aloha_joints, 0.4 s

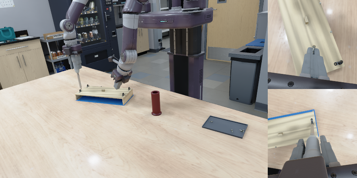R joints 8 52 34 54 1 39 -34, 548 -252 194, 1 1 -100, 42 -91 -1, 35. L joints -13 75 18 77 88 35 17, 444 -30 88, -1 -59 -81, -100 1 0, 2. Torso joints 867. Base. Camera 1031 804 487, -59 -70 -39, -73 67 -10
[-0.224, 1.305, 0.306, 1.352, 1.537, 0.609, 0.301, 0.02, 0.134, 0.906, 0.602, 0.934, 0.018, 0.683, -0.586, 0.38, 0.867, 0.000, 0.000, 0.000]

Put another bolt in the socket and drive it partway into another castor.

[-0.269, 1.375, 0.291, 1.279, 1.568, 0.602, 0.332, 0.00, 0.137, 0.914, 0.602, 0.930, 0.017, 0.678, -0.589, 0.00, 0.867, 0.000, 0.000, 0.000]
